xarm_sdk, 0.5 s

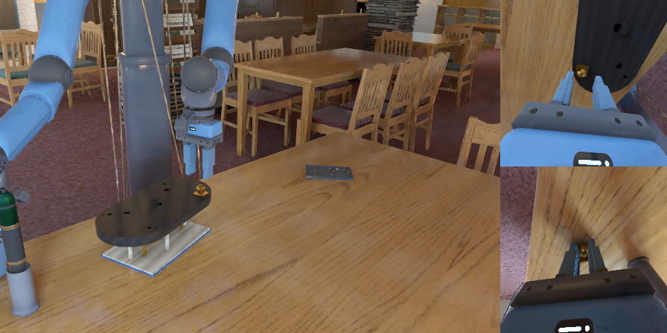R 570 -490 14, 15 -9 -98, 53 85 0, 20. L 565 -47 161, 0 -1 -100, -82 -58 0, 38. Base. Camera 1478 -372 573, -83 41 -38, 43 90 3
right.set_servo_cartesian([570.4, -490.3, 14.3, 180.0, 10.3, 148.1])
right.set_gripper_position(181)
left.set_servo_cartesian([564.6, -46.8, 160.6, 179.7, -0.5, -54.7])
left.set_gripper_position(344)
base.move(0.0, 0.0, 0.0)

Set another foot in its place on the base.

right.set_servo_cartesian([570.6, -490.2, 13.0, 179.9, 10.4, 148.1])
right.set_gripper_position(1)
left.set_servo_cartesian([567.3, -43.4, 130.8, 180.0, 0.2, -54.4])
base.move(-0.1, 0.1, 0.0)
